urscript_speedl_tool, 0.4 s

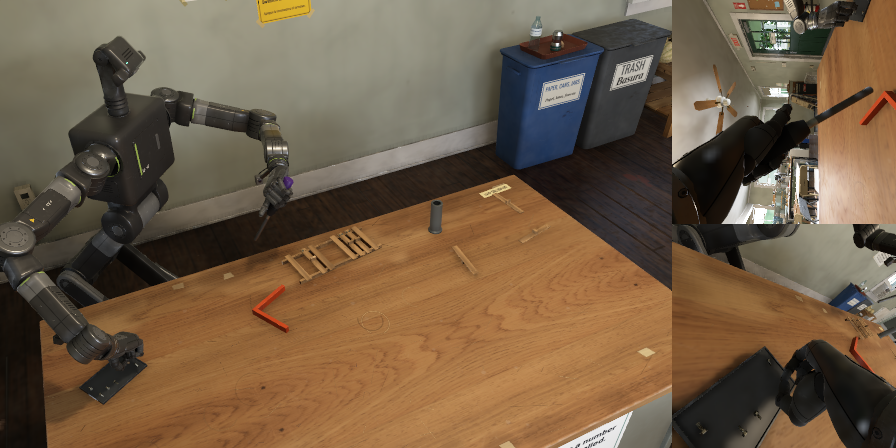R -611 1215 1050, 0 100 0, 27 0 96, 0, tips 17 40 106, 19 52 108, 7 45 63, -10 43 56, -22 42 51. L -178 977 1388, 56 56 -61, 50 36 79, 0, tips 64 -96 79, 21 -31 76, 5 -27 64, -11 -26 61, -29 -45 74. Base. Camera 2001, -3 59 80, 100 5 0

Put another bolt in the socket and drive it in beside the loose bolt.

speedl(in_tool([0.000, 0.001, -0.009, 0.00, 0.00, 0.00]), a=5) # right
rq_move(255) # right
set_thumb([0.000, 0.000, 0.000]) # right
set_index([0.000, 0.000, 0.000]) # right
set_middle([0.000, 0.000, 0.000]) # right
set_ring([0.000, 0.000, 0.000]) # right
set_little([0.000, 0.000, 0.000]) # right
speedl(in_tool([0.000, 0.000, 0.000, 0.00, 0.00, 0.00]), a=5) # left
rq_move(255) # left
set_thumb([0.000, 0.000, 0.000]) # left
set_index([0.000, 0.000, 0.000]) # left
set_middle([0.000, 0.000, 0.000]) # left
set_ring([0.000, 0.000, 0.000]) # left
set_little([0.000, 0.000, 0.000]) # left
set_base([0.000, 0.000, 0.000])
